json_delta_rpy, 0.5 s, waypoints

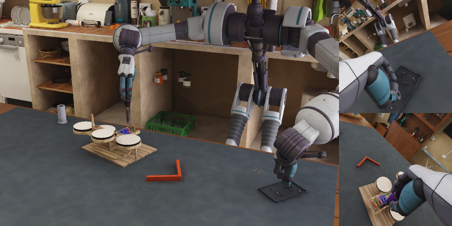R 627 -408 990, 5 -3 -100, 94 34 3, 24, tips 22 36 153, 33 79 154, 10 82 154. L 731 305 789, -4 2 -100, 91 41 -3, 0, tips 24 -45 133, 27 -72 136, 9 -54 93. Base. Camera 2017 472 1547, -84 -41 -37, -44 90 0

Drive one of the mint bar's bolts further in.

{"right": {"position": {"x": -1.2, "y": 4.2, "z": -13.1}, "grip": 0.08, "thumb": {"thumb_x": 0.4, "thumb_y": 22.3, "thumb_z": -7.0}, "index": {"index_x": -0.8, "index_y": -7.0, "index_z": -2.0}, "middle": {"middle_x": -0.7, "middle_y": -14.2, "middle_z": -6.0}}, "left": {"position": {"x": -0.2, "y": -0.1, "z": 0.2}, "index": {"index_x": 0.0, "index_y": 0.0, "index_z": -0.1}, "middle": {"middle_x": 0.0, "middle_y": -0.7, "middle_z": -0.6}}, "base": {"forward": -0.1, "left": -0.1, "turn_left": 0.0}}
